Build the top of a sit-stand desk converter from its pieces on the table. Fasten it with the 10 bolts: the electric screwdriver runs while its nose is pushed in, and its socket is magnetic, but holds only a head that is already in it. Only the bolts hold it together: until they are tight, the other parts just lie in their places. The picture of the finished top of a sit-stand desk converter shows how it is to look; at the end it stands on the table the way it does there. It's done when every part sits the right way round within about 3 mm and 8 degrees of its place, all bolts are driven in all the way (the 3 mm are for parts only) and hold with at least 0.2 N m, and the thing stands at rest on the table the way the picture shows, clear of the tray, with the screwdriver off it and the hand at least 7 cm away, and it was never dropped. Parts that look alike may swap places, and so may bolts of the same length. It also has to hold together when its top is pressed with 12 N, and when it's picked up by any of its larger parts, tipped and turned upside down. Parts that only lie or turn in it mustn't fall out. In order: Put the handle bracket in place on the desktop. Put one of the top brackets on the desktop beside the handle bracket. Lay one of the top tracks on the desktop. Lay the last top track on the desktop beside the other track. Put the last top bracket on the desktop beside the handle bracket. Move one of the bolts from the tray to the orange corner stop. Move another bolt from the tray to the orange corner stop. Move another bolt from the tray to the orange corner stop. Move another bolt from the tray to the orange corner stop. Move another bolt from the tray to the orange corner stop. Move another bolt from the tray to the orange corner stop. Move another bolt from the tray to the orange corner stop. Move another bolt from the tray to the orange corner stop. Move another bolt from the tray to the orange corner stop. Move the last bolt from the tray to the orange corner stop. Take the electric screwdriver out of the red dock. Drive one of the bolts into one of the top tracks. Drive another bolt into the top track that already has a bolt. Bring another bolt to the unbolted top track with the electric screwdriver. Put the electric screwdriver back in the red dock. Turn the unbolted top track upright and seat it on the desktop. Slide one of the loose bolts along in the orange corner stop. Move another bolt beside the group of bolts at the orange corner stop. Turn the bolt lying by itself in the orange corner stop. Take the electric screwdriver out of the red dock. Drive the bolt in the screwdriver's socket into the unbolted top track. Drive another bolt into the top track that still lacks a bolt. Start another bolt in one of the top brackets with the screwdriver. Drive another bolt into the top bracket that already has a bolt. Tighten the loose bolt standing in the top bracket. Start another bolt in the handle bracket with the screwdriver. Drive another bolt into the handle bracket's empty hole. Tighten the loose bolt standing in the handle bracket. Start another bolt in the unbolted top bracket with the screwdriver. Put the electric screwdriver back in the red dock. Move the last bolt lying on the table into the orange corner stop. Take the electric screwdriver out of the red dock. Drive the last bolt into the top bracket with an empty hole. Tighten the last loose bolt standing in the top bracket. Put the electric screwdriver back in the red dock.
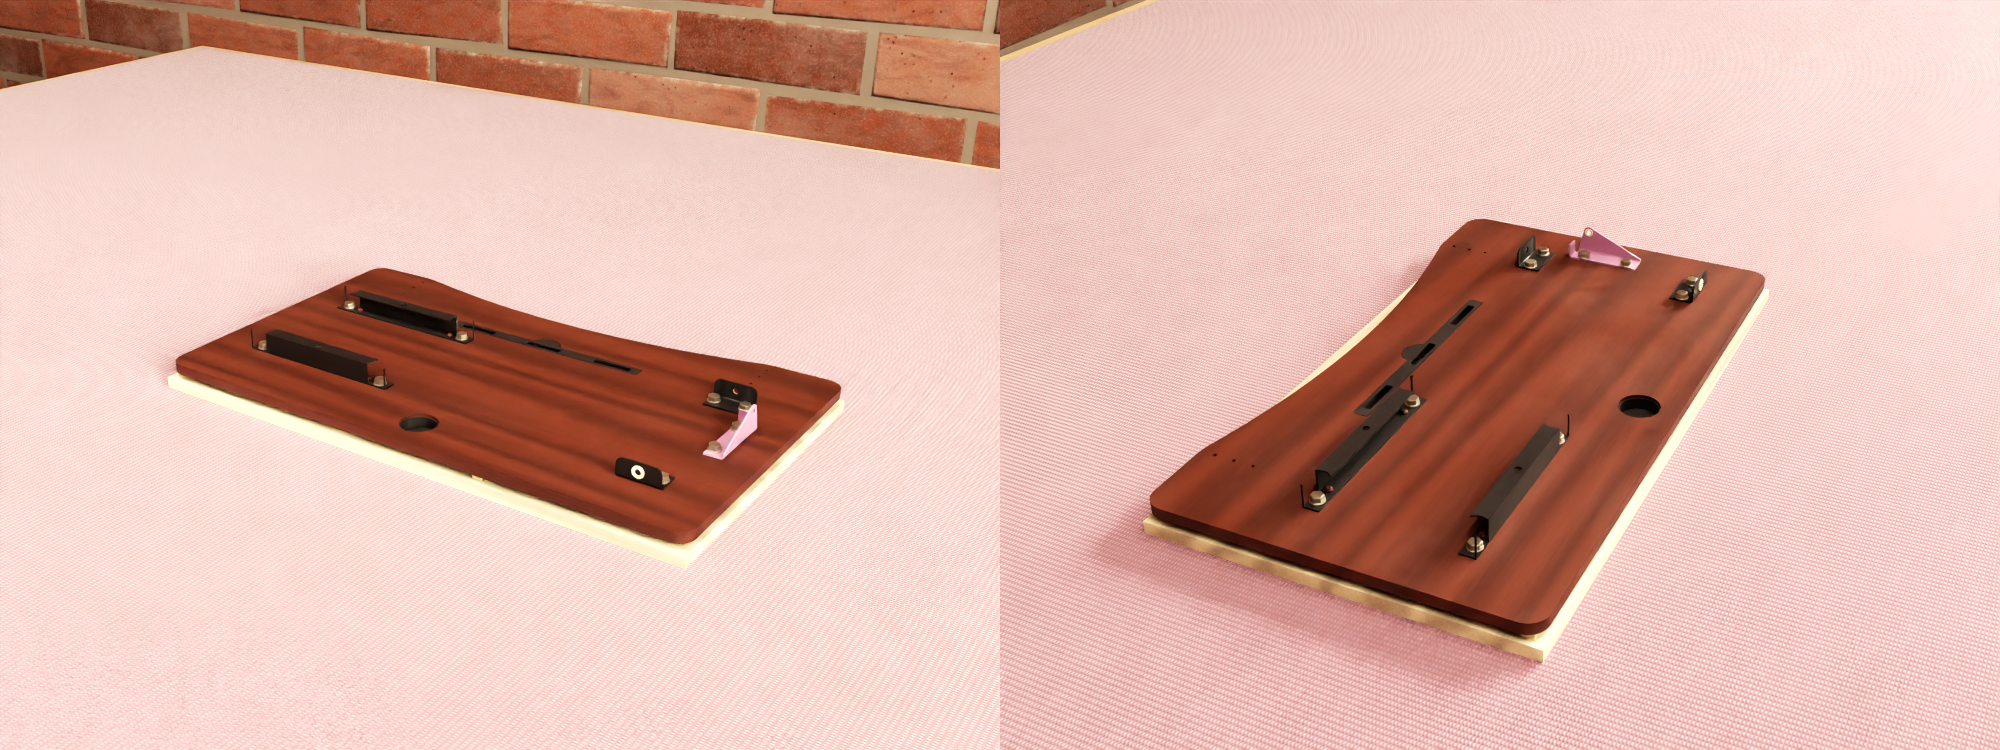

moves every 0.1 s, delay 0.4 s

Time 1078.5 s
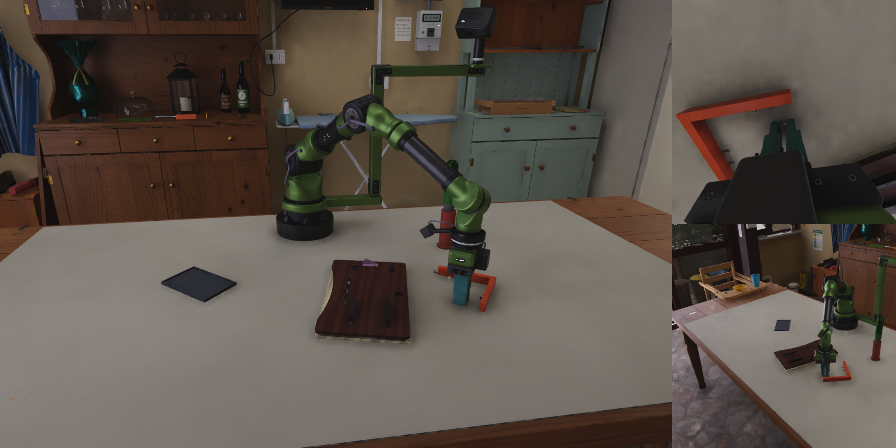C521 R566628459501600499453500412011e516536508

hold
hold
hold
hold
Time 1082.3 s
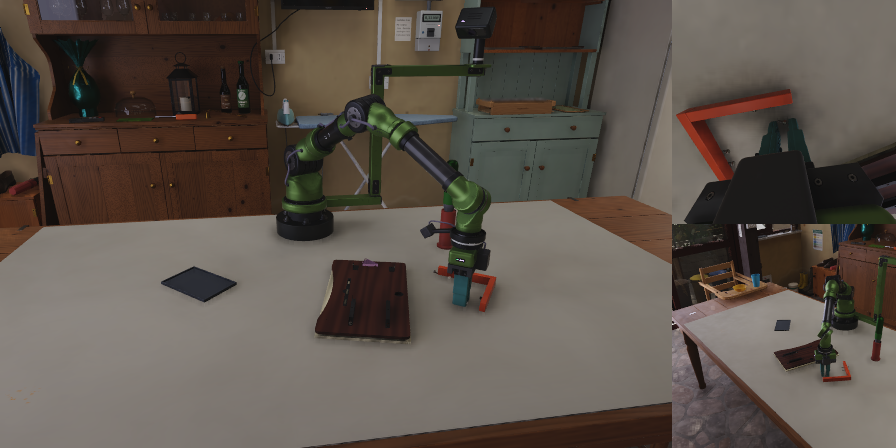C521 R566628459501600499453500412015e517536508

hold
hold
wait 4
R500496500
R500492500
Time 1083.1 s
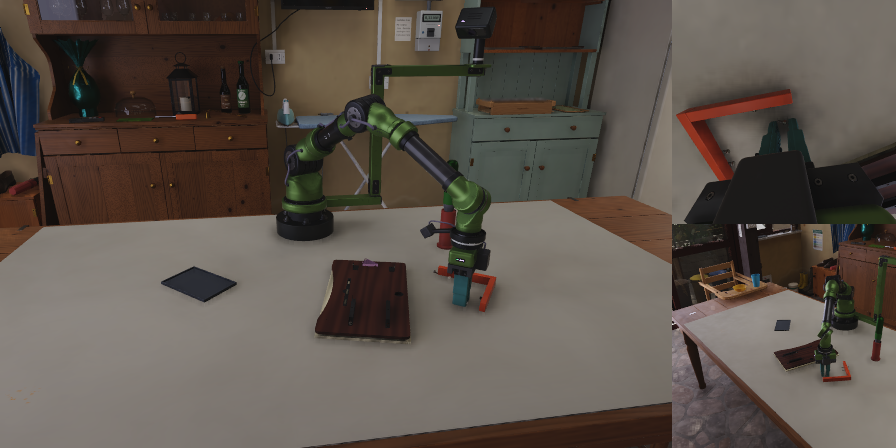C521 R566628459501600499453500412015e517536508

R502488500
R504485500500500500504
R511484502
R520485503
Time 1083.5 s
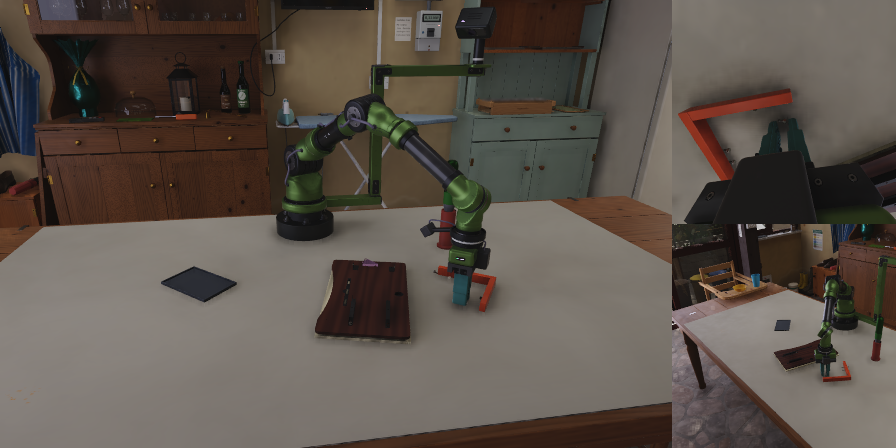C521 R566627459501600499453500412015e517536509

R524490504
R525496504500500500504
R520501503500500500497
R513503502
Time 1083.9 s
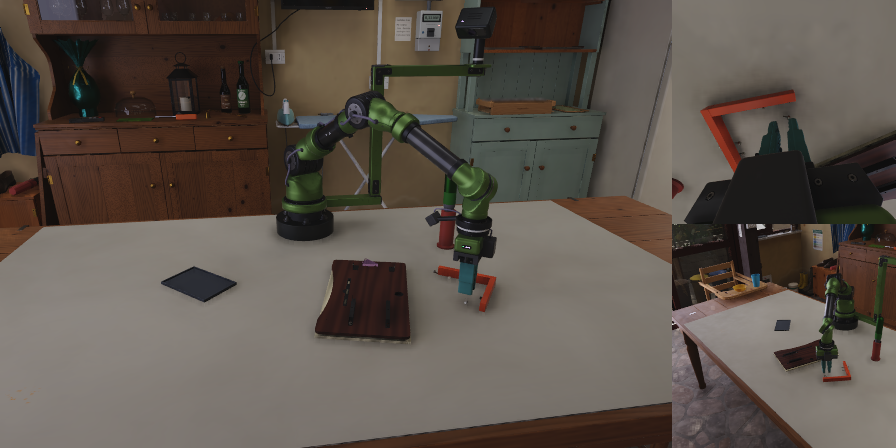C521 R570621459501600499453500412015e517534510

R506503501
R502501501500500500507
hold
hold
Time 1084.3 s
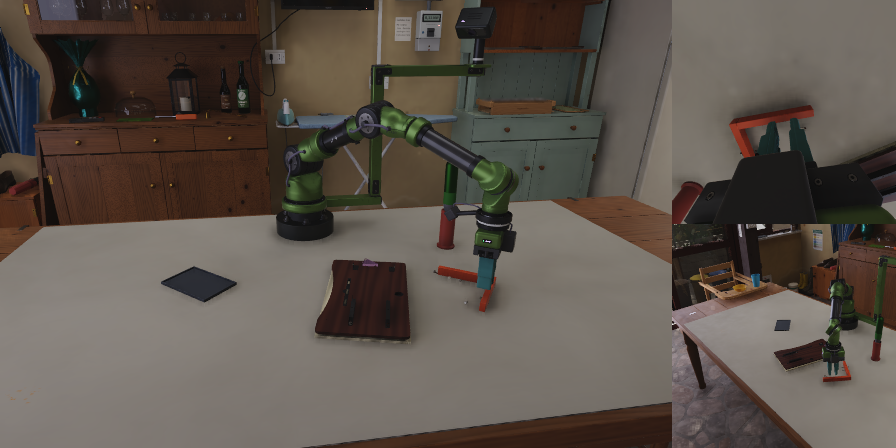C521 R579619460500600499453500412019e524540511

hold
hold
hold
hold
hold
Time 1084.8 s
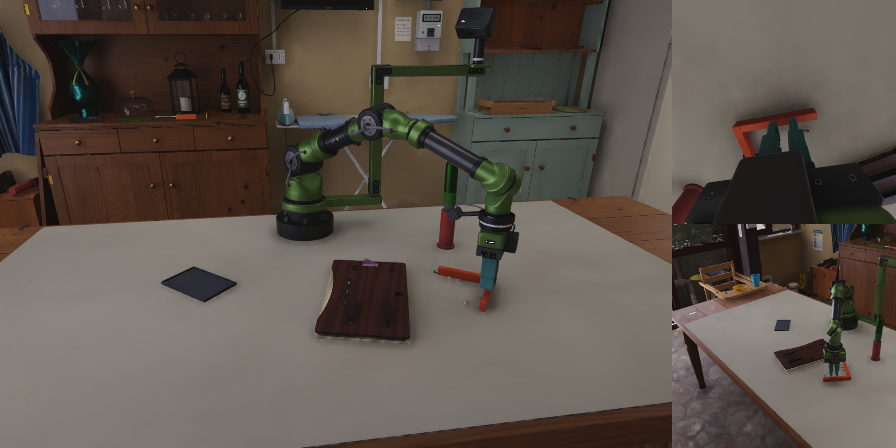C521 R581620461500600499453500412016e525541511

hold
hold
hold
hold
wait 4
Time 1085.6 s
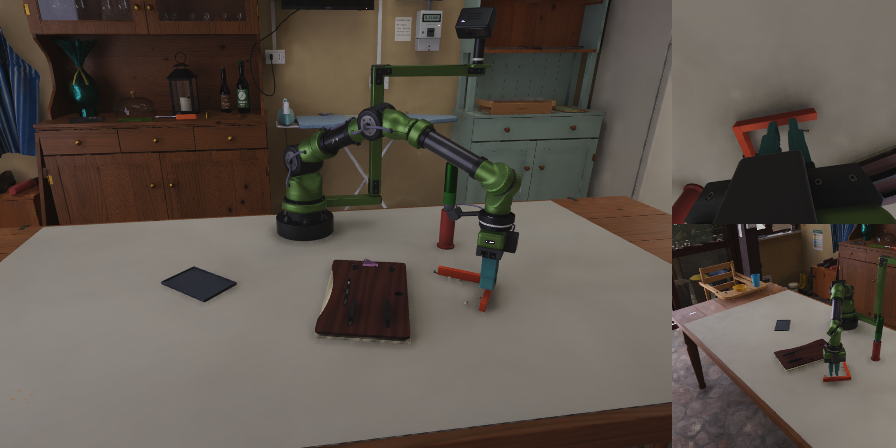C521 R580620461500600499453500412016e525541511

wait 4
R499500501
R494501503
R490502504
R489503505
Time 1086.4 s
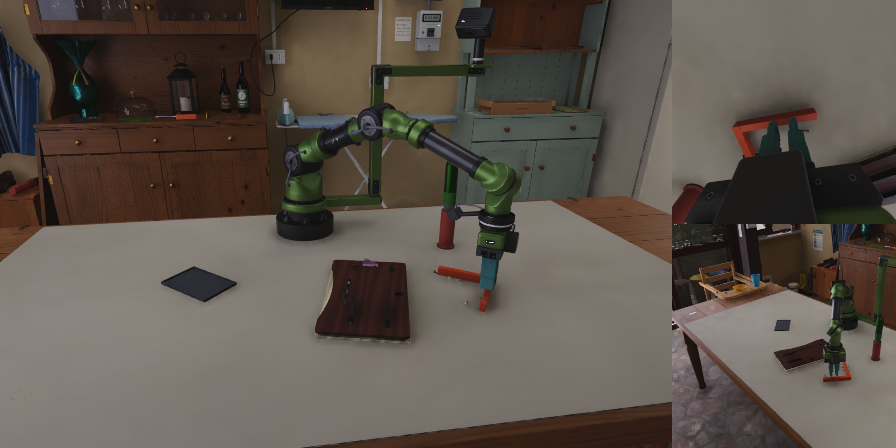C521 R580620461500600499453500412016e525541511

R491505505
R494510503
R498512501
R500513500
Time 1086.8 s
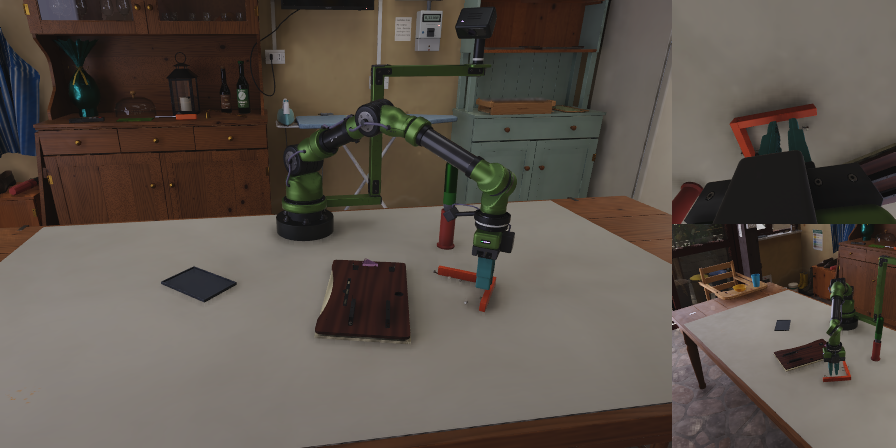C521 R578620462500600499453500412016e523538511

R500511500
R500509500
R501506500
R502504499
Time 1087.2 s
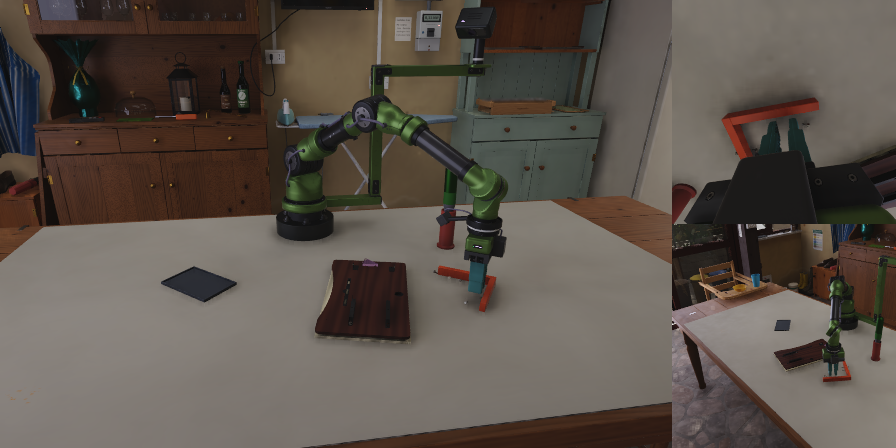C521 R576624463500600499453500412016e522537511

R502502498
hold
R500500500500500500493
hold
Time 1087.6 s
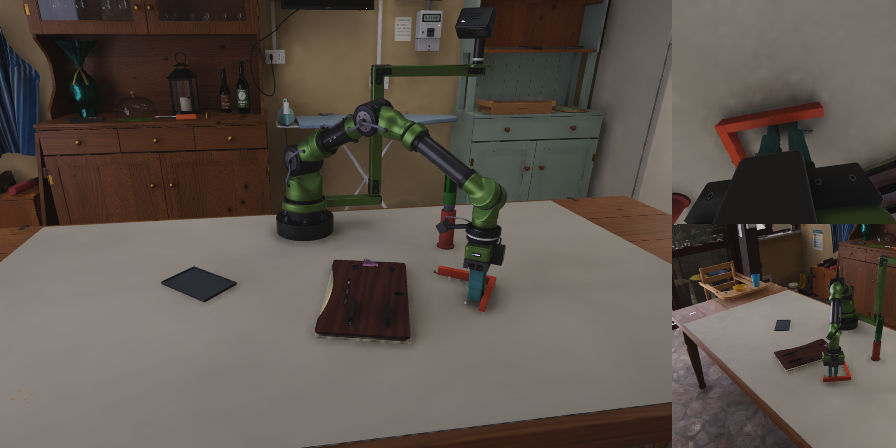C521 R576628463500600500453500412016e522539511

hold
hold
hold
hold
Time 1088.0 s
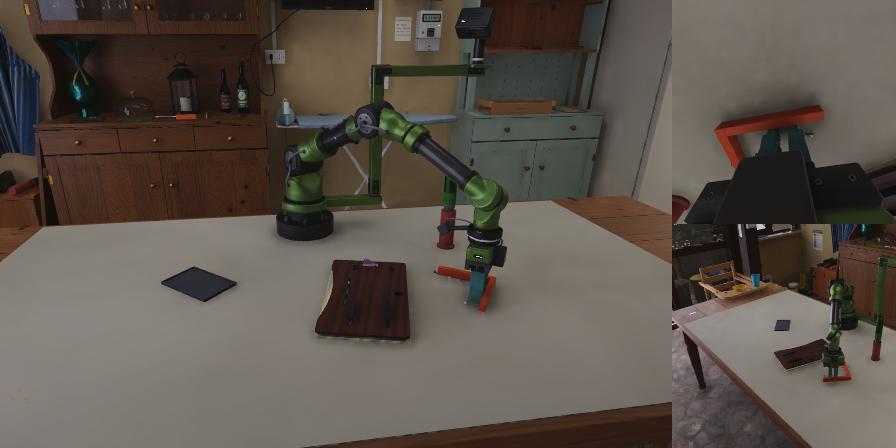C521 R576628463500600499453500412016e523539510

hold
hold
hold
hold
hold
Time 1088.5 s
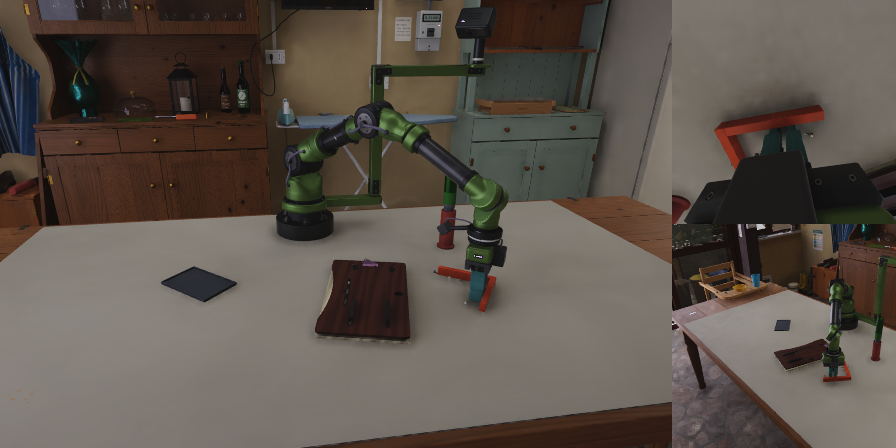C521 R576628463500600499453500412011e523539510

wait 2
R499499501
R497497502
R494497503
R491498504
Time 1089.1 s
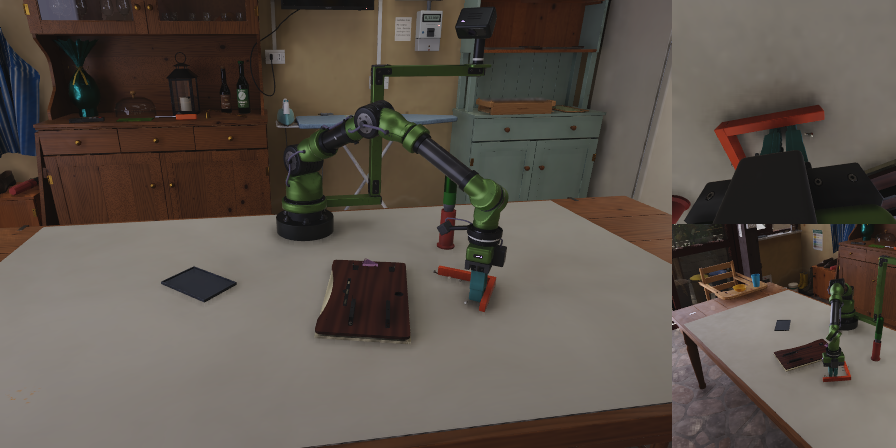C521 R576628463500600499453500412011e523539510

R490500505
R490501506
R493502504
R496503502
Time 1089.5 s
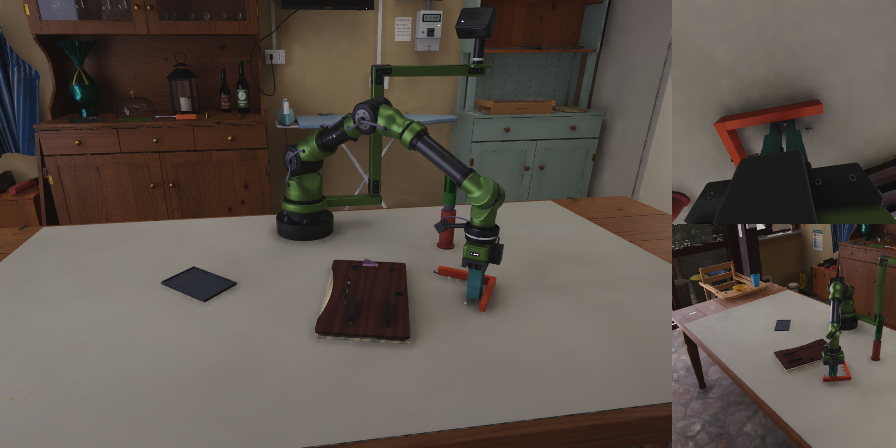C521 R574627464500600499453500412011e522537511

hold
R499501501500500500504
hold
hold
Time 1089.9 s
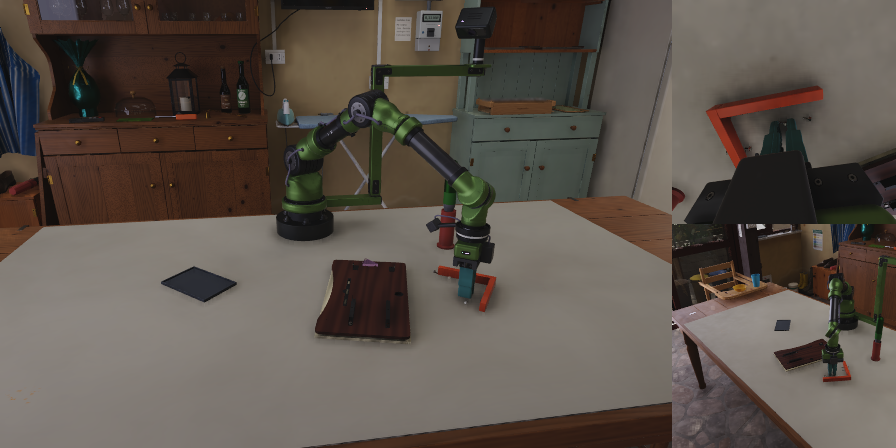C521 R571628466501600499453500412011e519534512

R500500500
hold
hold
hold
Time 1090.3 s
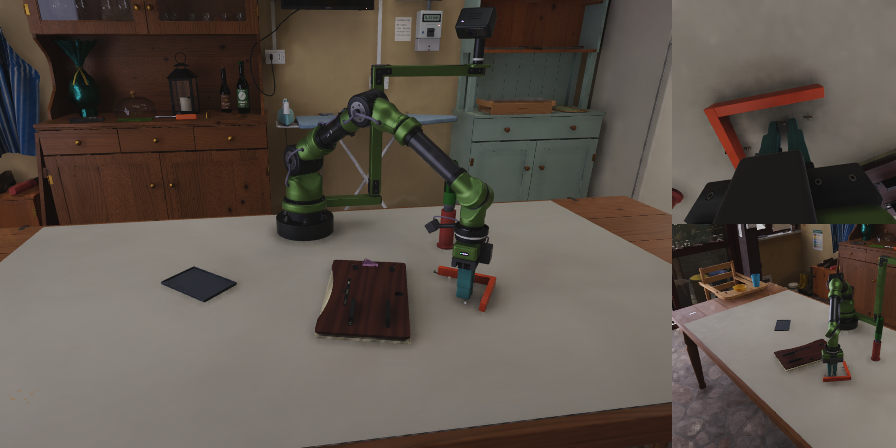C521 R570628466501600499453500412015e519533512

hold
hold
Re503500503
hold
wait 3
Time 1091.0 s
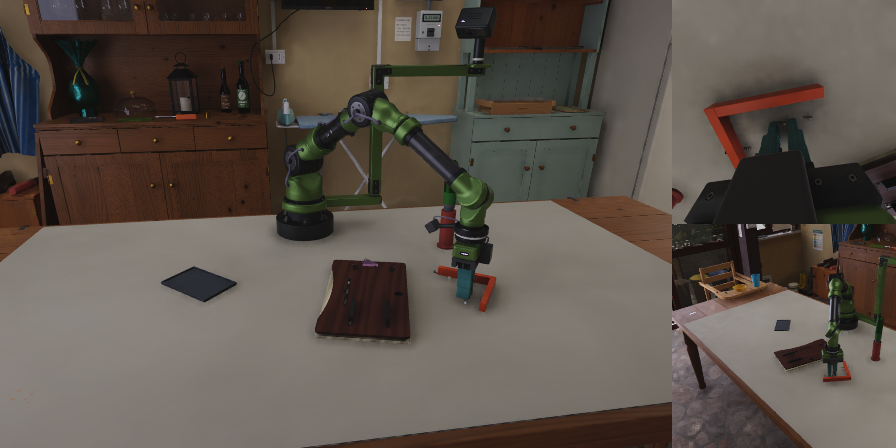C521 R570628466501600499453500412015e519533512

hold
hold
hold
hold
hold
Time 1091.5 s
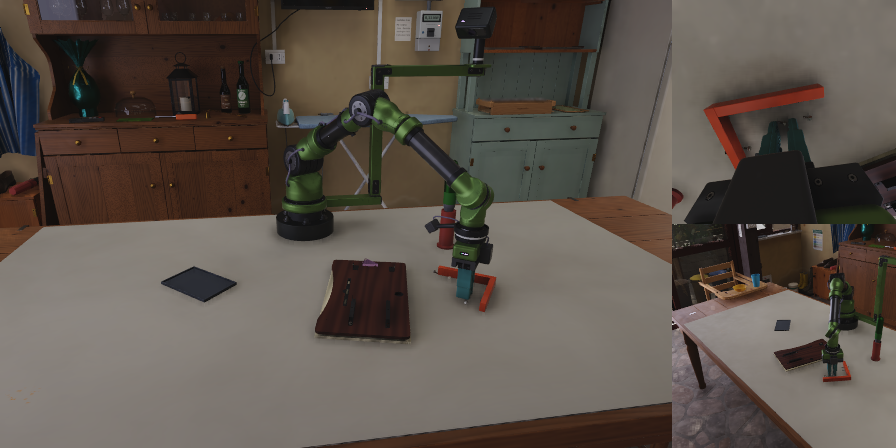C521 R570628466501600499453500412015e520533512

hold
hold
hold
hold
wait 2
